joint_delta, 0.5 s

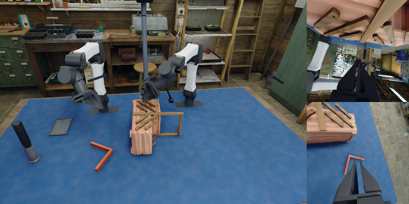R joints -14 -9 97 65 61 83, 390 -257 253, 50 38 -78, 86 -10 50, 12. L joints 40 6 89 39 48 -37, 326 -49 230, -2 -85 -52, 100 -6 6, 6. Camera 1113 -134 744, -82 14 -55, 15 99 2

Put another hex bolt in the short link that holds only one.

R314453615436495175500 L501460608450521533494
